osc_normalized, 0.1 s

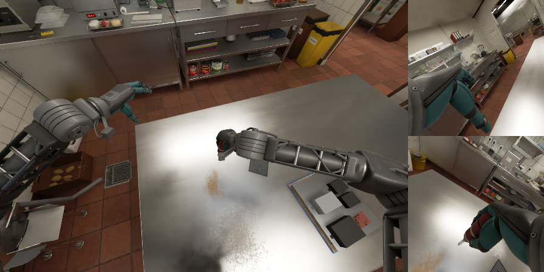R 484 -66 945, -6 4 -100, 96 29 -5, 25, tips 13 26 124, 26 67 125, 6 66 125, -10 43 56. L 567 243 1104, 43 -17 -88, -83 30 -47, 96, tips 15 12 123, 21 -106 124, 4 -106 125, -13 -107 122. Base. Head 3 59. Camera 228 3 1472, 51 2 -86, 4 -100 0

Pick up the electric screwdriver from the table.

[0.000, 0.000, 0.000, 0.000, 0.000, 0.000, 0.78, 0.000, 0.000, 0.000, 0.000, 0.000, 0.000, 0.000, 0.000, 0.000, 0.000, 0.000, 0.000, 0.000, 0.000, 0.000, 0.000, 0.000, 0.000, -1.00, 0.000, 0.000, 0.000, 0.000, 0.000, 0.000, 0.000, 0.000, 0.000, 0.000, 0.000, 0.000, 0.000, 0.000, 0.000, 0.000, 0.000]
